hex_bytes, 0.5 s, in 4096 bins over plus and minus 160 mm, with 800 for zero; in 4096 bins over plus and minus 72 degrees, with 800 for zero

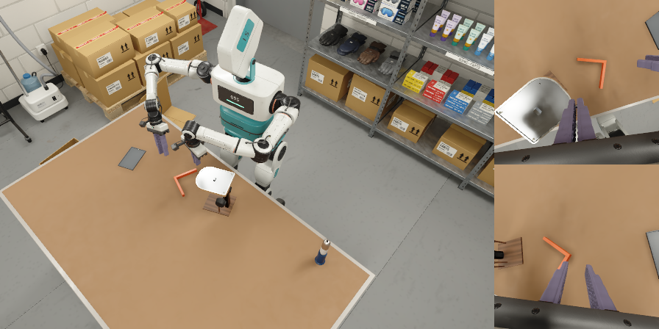R -438 1465 1221, 12 91 -40, -75 34 57, 36. L -236 1343 1061, -2 99 13, -65 -11 75, 5. Base. Camera 1615, 0 79 61, 100 0 0

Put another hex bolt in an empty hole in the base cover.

80ADA780272573BB3FB8C6AD6F79138AA832B31FFF800800800
